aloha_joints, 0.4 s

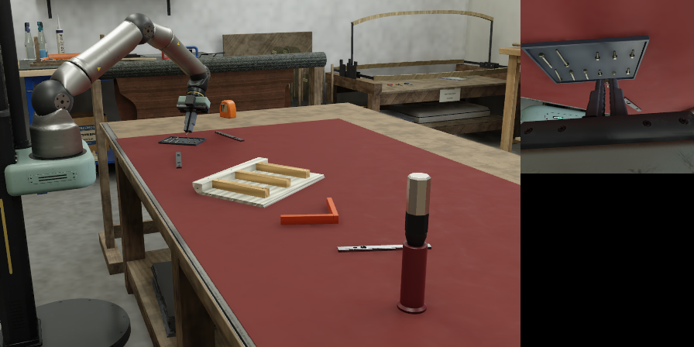R joints -27 55 9 72 -18 90 -12, 504 240 48, -36 -48 -80, 80 -60 0, 6. Torso joints 430. Base. Camera -23 -1872 496, 34 90 -28, 93 -36 -2
[-0.479, 0.958, 0.153, 1.250, -0.313, 1.566, -0.211, 0.06, 0.430, 0.000, 0.000, 0.000]

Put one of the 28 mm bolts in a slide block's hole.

[-0.291, 0.774, 0.145, 1.491, -0.303, 1.302, -0.312, 0.00, 0.430, 0.000, 0.000, 0.000]
